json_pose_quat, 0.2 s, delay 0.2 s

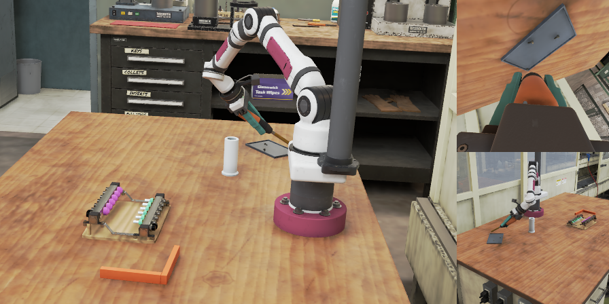R 121 -488 92, -60 -34 -73, -1 -90 43, 32. Camera 150 1472 652, 3 -95 -31, -100 -5 5
{"arm": {"position": [0.121, -0.488, 0.092], "rotation": [0.207, 0.926, -0.075, -0.307], "gripper": 0.032}}

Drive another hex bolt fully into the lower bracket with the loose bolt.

{"arm": {"position": [0.124, -0.482, 0.070], "rotation": [0.220, 0.913, -0.067, -0.337], "gripper": 0.000}}
